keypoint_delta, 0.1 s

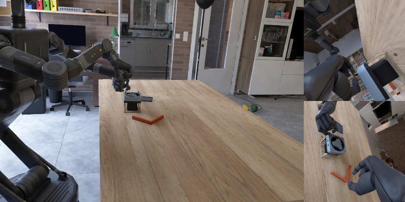R -129 321 1284, 24 95 -20, 63 0 78, 11, tips 15 29 125, 15 66 125, 6 43 74, -10 40 66, -22 39 60. L -139 420 1492, 67 17 -73, 74 -7 67, 6, tips 18 -32 106, 18 -63 108, 6 -43 74, -10 -40 66, -21 -39 59. Base. Camera 536, 2 31 95, 100 -5 0

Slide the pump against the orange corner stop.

R500500500497500497503500504i500500500m500500500r500500500l501500500 L495486504504501503497501497t500499500i500500500m500500501r500500500l500499500 B500500500
